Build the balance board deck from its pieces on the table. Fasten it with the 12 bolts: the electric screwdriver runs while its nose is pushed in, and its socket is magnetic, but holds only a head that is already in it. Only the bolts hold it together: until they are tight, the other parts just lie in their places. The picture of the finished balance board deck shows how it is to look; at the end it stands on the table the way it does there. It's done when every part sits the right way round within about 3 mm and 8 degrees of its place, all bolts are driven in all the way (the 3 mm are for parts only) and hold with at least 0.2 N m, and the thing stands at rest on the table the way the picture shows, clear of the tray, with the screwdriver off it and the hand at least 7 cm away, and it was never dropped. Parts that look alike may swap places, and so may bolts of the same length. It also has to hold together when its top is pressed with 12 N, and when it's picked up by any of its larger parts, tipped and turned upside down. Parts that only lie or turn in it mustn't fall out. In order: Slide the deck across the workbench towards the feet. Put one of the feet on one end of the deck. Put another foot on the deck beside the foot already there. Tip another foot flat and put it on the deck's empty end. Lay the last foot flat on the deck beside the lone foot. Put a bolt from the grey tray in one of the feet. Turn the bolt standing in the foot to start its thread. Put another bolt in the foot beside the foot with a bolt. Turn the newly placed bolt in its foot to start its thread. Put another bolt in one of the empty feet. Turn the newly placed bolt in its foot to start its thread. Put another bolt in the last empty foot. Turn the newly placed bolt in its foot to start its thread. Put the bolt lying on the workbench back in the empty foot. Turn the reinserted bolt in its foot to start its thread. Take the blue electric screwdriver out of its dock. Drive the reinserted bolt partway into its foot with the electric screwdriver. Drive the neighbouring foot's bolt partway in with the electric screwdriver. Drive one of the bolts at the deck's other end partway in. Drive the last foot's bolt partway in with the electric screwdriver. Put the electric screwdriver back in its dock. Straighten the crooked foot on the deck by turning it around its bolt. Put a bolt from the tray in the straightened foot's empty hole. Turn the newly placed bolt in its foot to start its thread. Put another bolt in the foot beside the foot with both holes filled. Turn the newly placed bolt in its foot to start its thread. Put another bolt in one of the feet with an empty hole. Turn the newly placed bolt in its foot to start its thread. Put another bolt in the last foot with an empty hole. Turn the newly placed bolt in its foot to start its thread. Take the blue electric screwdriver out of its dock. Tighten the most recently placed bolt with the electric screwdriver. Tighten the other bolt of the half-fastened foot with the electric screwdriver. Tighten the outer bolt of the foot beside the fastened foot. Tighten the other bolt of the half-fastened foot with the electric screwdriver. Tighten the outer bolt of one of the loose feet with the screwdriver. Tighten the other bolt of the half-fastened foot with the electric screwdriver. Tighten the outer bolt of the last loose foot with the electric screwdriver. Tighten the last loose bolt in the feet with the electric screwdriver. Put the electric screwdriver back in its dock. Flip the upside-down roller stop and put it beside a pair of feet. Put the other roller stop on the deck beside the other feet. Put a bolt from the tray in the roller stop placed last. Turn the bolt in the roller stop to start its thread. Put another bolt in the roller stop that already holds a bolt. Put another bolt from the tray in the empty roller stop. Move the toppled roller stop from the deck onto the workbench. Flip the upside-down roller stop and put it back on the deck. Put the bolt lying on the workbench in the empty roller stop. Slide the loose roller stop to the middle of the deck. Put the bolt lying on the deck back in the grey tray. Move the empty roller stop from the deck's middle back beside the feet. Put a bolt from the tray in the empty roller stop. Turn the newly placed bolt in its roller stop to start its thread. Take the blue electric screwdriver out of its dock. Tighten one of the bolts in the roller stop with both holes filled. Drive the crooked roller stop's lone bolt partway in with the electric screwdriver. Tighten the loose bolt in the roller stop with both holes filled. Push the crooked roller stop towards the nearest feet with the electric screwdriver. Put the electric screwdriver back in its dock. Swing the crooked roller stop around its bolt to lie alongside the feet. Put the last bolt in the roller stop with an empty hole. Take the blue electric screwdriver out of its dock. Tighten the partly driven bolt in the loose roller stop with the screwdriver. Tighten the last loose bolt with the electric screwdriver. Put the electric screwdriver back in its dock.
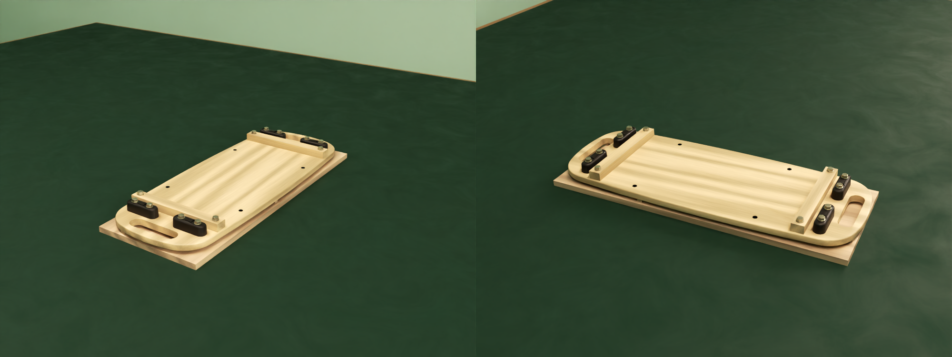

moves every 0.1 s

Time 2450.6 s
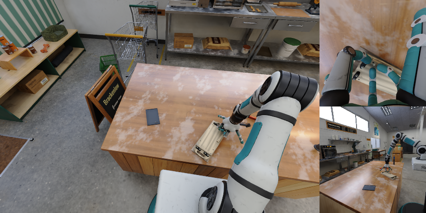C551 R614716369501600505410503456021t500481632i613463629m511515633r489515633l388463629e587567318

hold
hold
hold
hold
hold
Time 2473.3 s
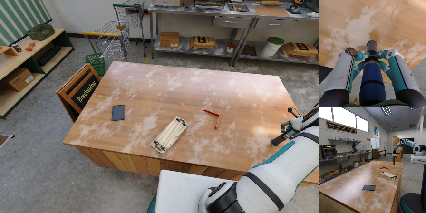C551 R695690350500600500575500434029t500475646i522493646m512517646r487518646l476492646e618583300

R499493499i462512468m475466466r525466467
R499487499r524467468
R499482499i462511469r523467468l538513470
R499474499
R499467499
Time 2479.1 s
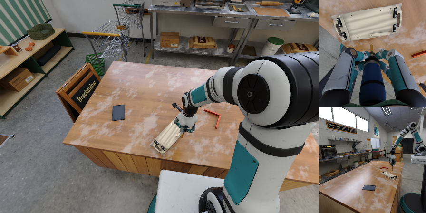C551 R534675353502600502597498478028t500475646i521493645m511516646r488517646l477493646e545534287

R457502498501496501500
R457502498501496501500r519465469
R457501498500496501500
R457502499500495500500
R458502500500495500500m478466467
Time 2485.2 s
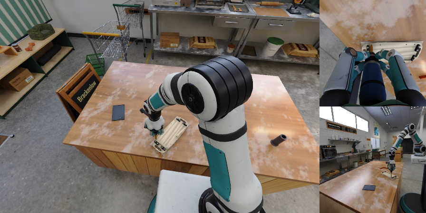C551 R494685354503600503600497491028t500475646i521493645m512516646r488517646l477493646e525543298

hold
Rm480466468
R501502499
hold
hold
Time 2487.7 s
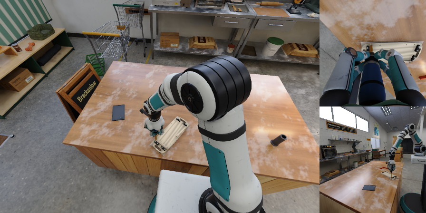C551 R494686354503600504600497491028t500475646i520491645m512515646r488517646l476494646e525543298

Ri464517468m475470470l542502470
hold
hold
Rl542502469
hold
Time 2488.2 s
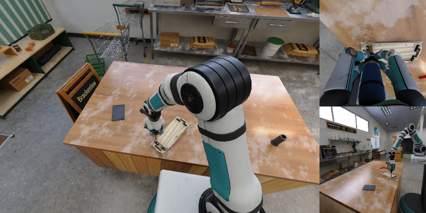C551 R494686354503600504600497491028t500475646i520492645m511515646r487517646l476493646e525543298

hold
Rm477470470
hold
hold
Ri465516468
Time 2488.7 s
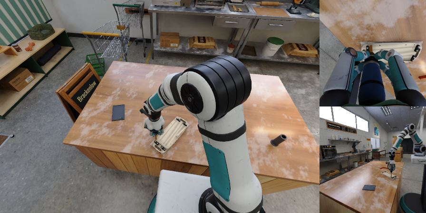C551 R494686354503600504600497491028t500475646i520492645m511515646r486517646l475493646e525543298

Rl543502469
hold
R501500498i465517469
R502497498
R508497501497500507500
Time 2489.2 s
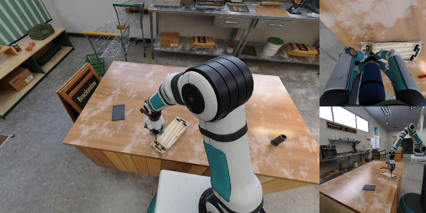C551 R495685354502600503600498491028t500474646i520493645m511516646r486517646l476493646e525543297

R516500504493500514500
R522502507492501517500i465516469r517465471
R522504507492501518500t500531480
R520505507492500518500t500531480m478470471r519466471l542505469
R519506507492499518500i465513469m480469471l542507468
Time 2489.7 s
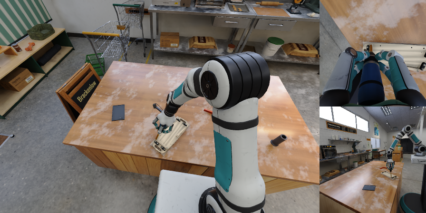C551 R503687358475596491596524489028t500474646i520495645m508517645r483515646l476489646e536544305

R515503506493500514500r521468471l542508468
R510497503496500509500i465512470m481468471r522468471l542509469
R505489500498500505500i465511470m482468471
R502484499r523468471l542510468
R501488500i464511470m482468471
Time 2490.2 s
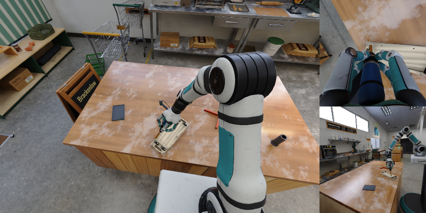C551 R507684360460591485592538487028t500474646i520495645m509517646r484515646l476490646e542546308

R501494500r523468471
Ri464511470
Rm481468471
hold
Rt499531480i464511469r523468471l541510468
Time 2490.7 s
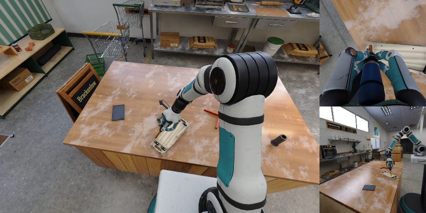C551 R507683360460591485592538487028t500474646i520494645m509516646r485516646l476491646e542546308

Rt499531480m481468471
Rt499531480l542510468
Rt499531480i464511469m481468471l542509467
Rt499531480
Rt499531480l543507467
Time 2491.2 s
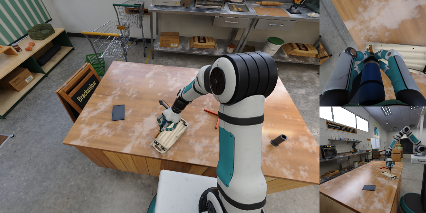C551 R507683360461591485592538487028t500474646i520492645m512515646r487517646l476493646e542546308

Rt499531480
Rt499531480
Rt499531480l543506467
Rt499531480m479470472
Rt499531480i464513470
Rt499531480
Rt499531480
Rt499531480
Rt499531480
Rt499531480
Rt499531480i464514470
Rt499531480l543505467
Rt499531480m478470472
Rt499531480l543505466
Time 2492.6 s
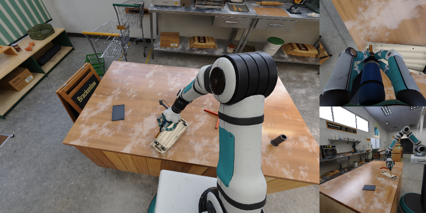C551 R507683360461591485592538487028t500474646i520492645m511515646r487517646l476492646e542546308

Rt499531480
Rt499531480i465513470m479470472l543505467
Rt499531480r521467470
Rt499531480
Rt499531480
Rt499531480
Rt499531480
Rt499531479
Rt499531479
Rt499531479
Rt499531479
Rt499531479
Rt499531479
Rt499531479
Rt499531479
Rt499531479
Rt499531479
Rt499531479l543504466
Rt498531479r522468470
Rt498531479
Rt498531479l543505467
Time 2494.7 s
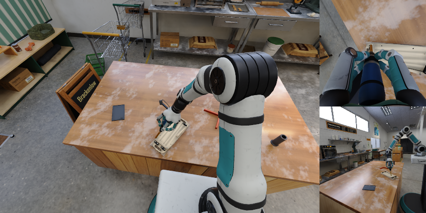C551 R507683360461591485592538487028t500474646i520493645m511516646r486516646l476492646e542546308

Rt498531480
Rt498531479
Rt498531479
Rt498531479
Rt498531479
Rt498531479
R504498500500500499500t498531479
R517496506502499494500t498531480i465513471m479470473
R532494513505499490500t498531479l543505466
R541492516506500488500t498531479
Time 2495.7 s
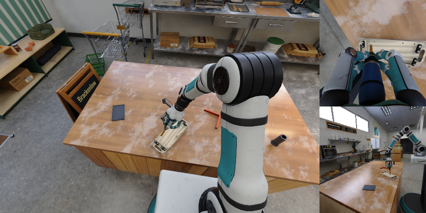C551 R517682364470595488595529489028t500474646i520494645m510516646r485516646l476491646e544545307

R544492515506500487500t498531480i465512471m480470473l543507466
R543493516506500487500t498531480i464511471m481469473r524469471l542508467
R542493516506500487500t498531480i464510471
R542493516506500486500t498531479r524469470l542509466
R541494515506500487500t498531479l543509465
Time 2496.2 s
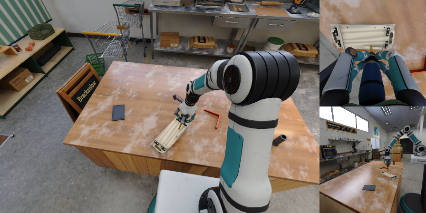C551 R540680373493600499599507491028t500474646i520494645m510516646r486516646l476491646e548543304

R532497511505500490500t498531479r524469470
R521500506503500493500t498531480i464510471m481469473
R512501503t498531479r525470470l542510466
R507500502501500498500t498531479m482469473
R504499500501500498500t498531479
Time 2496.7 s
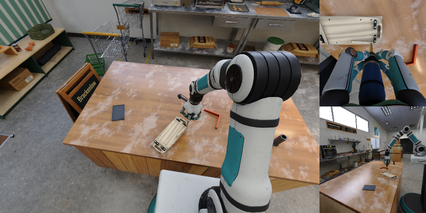C551 R548681376502600503600498491028t500474646i521493645m511516646r486516646l477491646e549543305

Rt498531479
Rt498531479i464510470
Rt498531479
Rt498531480i464511471m479470473l543507466
Rt498531480i464513471r521468471l543506466
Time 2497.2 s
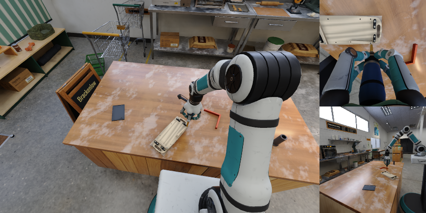C551 R548681376503600503600497491028t500474646i521491645m513515646r489517646l477493645e549543305

Rt498531480m478471473l543505466
Rt498531480
Rt498531480m478471473
Rt498531479
Rt498531479
Rt498531479m478471473r521468470l542505466
Rt498531479
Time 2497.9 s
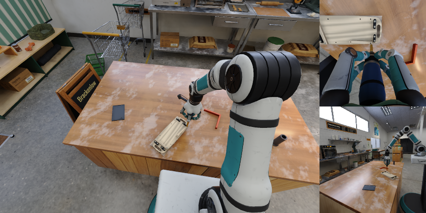C551 R548681376503600503600497491028t500474646i521492645m513515646r488517646l477493646e549543305

Rt498531479i464514470l543504466
Rt498531479r520468471
Rt498531479m478471473l542504467
Rt498531479l541506468
Rt498531479i464511470r523469470l541508468
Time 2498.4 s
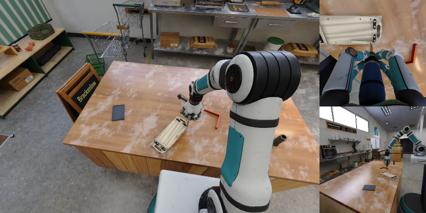C551 R548681376503600503600497491028t500474646i521494645m511516646r486516646l477490646e549543305

Rt498531479
Rt498531479
Rt498531479i463510471
Rt498531479m480469473l541509468
Rt498531479
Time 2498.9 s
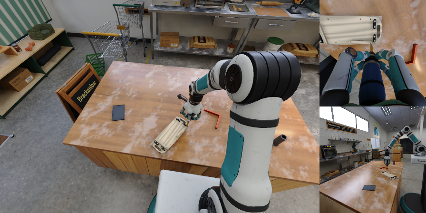C551 R548681376503600503600497491028t500474646i521493645m511516646r487516646l477491646e549543305

Rt498531479r523470471
Rt498531479
Rt498531479
Rt498531479l541509467
Rt498531479i463510471
Rt498531479m480469473
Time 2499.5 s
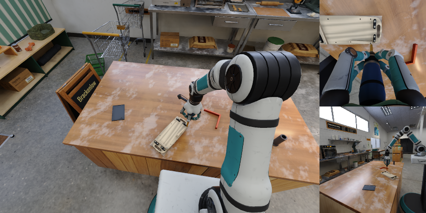C551 R548681376503600503600497491028t500474646i521493645m511516646r487516646l477491646e549543305

Rt498531479r523469471
Rt498531479
Rt498531479
Rt498531479m479470473l542507466
Rt498531480m478471473
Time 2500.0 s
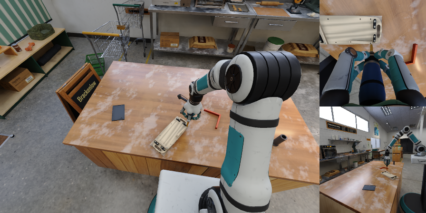C551 R548681376503600503600497491028t500474646i521491645m513515646r489517646l477493646e549543305

Rt498531479i464512471r521468471
Rt498531479l543506466
Rt498531479i464513471
Rt498531479
Rt498531479l542505466
Rt498531479m478471473r520468471
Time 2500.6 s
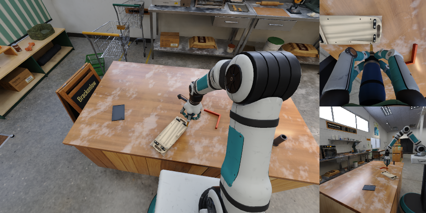C551 R548681376503600503600497491028t500474646i521492645m513515646r488517646l477493646e549543305

Rt498531479
Rt498531479l542505467
Rt498531479m478471473
Rt498531479r523469471l541508468
Rt498531479m480470473
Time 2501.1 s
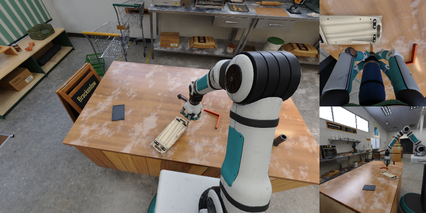C551 R548681376503600503600497491028t500474646i521494645m511516646r486516646l477491646e549543305

Rt498531479i463510471l540509468
Rt498531479
Rt498531479l541509468
Rt498531479l541509467
Rt498531479i463510471
Rt498531479
Rt498531479l541509468
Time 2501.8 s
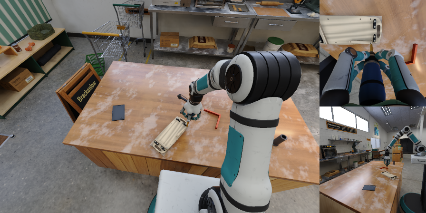C551 R548681376503600503600497491028t500474646i521493645m511516646r487516646l477491646e549543305

R500498499t498531479
R498499500500500501500t498531479i463509471
R496499501t498531479
R497500500t498531479l541510467
R499500499t498531479m480470473r523469471
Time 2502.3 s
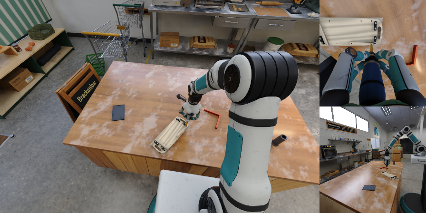C551 R547681377502600503600498491028t500474646i521493645m511516646r487516646l477491646e549544306

Rt498531479
Rt498531479
Rt498531479l542508466
Rt498531479i464512471m478471473l543507466
Rt498531479
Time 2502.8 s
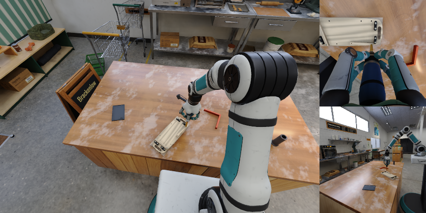C551 R547682377502600503600498491028t500474646i521491645m513515646r489517646l477493646e549544306

Rt498531479l543506466
R501499499t498531479r520468471l542506466
R502499499t498531479
R502499499500500501500t498531479i464512471m477472473
R501498498t498531479l542506467
Rt498531479l542505467
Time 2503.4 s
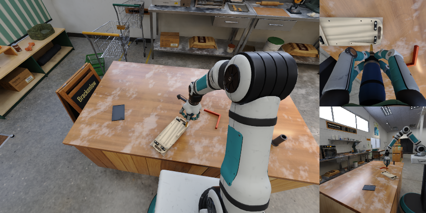C551 R547682377501600503600499491028t500474646i521492645m512515646r488517646l477493646e549544306

Rt498531479i464512471l542505468
Rt498531479m478471473
Rt498531479l540508469
Rt498531479m480470473r523469471
Rt498531479i463510471l540509468
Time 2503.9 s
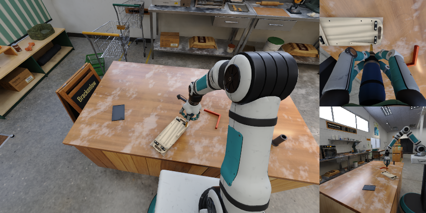C551 R547682377501600503600499491028t500474646i521494645m511516646r486516646l477491646e549544306

Rt498531479
Rt498531479i463509471l541510468
Rt498531479
Rt498531479
Rt498531479m480470473
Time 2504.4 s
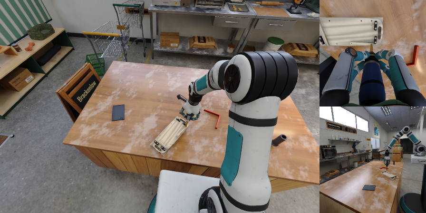C551 R547682377501600503600499491028t500474646i521493645m511516646r487516646l477491646e549544306

Rt498531479l541509467
Rt498531479
Rt498531479r523469471l541510467
Rt498531479
Rt498531479
R501499499t498531479
